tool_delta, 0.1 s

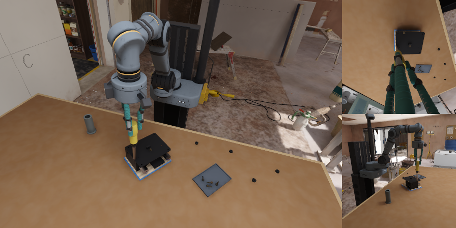R -101 448 465, -1 100 0, 14 0 99, 34. Base. Camera 704, 5 63 78, 100 -8 0

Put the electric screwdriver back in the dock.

R500499503500500500466 B500500500
